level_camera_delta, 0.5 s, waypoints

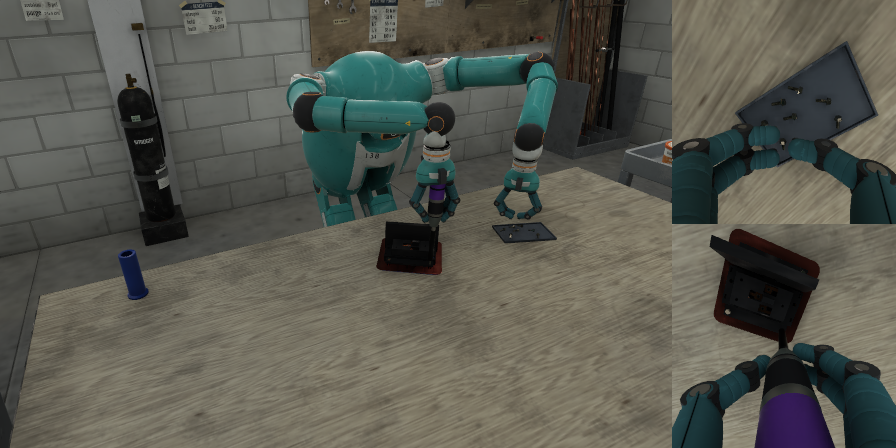R 218 510 983, 3 100 2, 98 -4 20, 21, tips 0 -20 145, 12 17 145, -12 20 145. L 485 613 1154, 0 100 0, 86 0 -51, 7, tips 0 12 129, 12 -12 131, -12 -11 130. Base. Camera 664, -1 47 88, 100 3 0

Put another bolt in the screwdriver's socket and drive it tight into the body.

R501505501500500500485t500529486i500481492m500475488 L500500500500500500501t500501500i500500500m500500500 B500500500
